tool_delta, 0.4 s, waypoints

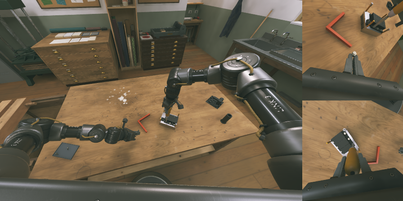R 123 586 426, -1 100 1, -69 0 -72, 34. L -96 701 308, 57 73 38, 79 -34 -51, 4. Base. Camera 802, 0 75 66, 100 0 0

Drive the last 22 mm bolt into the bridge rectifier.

R501499502500500500466 L530556542487508561496 B500500501
